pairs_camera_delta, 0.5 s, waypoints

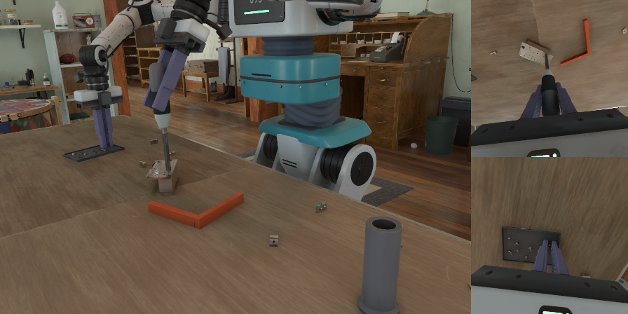R -394 -42 1202, 5 95 30, 70 -25 67, 10. L -159 -107 782, -36 93 -1, 59 21 -78, 34. Base. Camera 323, -5 -95 -30

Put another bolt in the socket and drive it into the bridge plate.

R: position x=+0 y=+0 z=+0 rotation rx=+0.1 ry=+0.0 rz=+0.0 grip=+1 | L: position x=+2 y=+8 z=+3 rotation rx=+0.3 ry=+0.1 rz=-0.3 grip=-34 | base forward=+0 left=+0 turn_left=+0.0
